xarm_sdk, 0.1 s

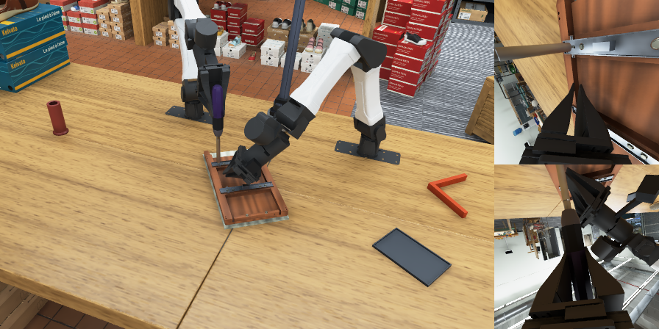R 329 -94 190, 72 56 -41, -61 79 0, 27. L 376 -47 42, 30 -65 -70, -12 70 -71, 8. Camera 1211 289 725, -77 -26 -59, -34 94 3
right.set_servo_cartesian([328.6, -94.4, 190.0, 179.9, 65.9, -142.4])
right.set_gripper_position(308)
left.set_servo_cartesian([375.9, -46.6, 41.9, -134.5, 7.4, -162.4])
left.set_gripper_position(95)

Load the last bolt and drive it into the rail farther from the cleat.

right.set_servo_cartesian([329.4, -93.4, 188.7, 179.9, 65.7, -142.3])
right.set_gripper_position(191)
left.set_servo_cartesian([375.9, -46.6, 42.1, -134.5, 7.4, -162.4])
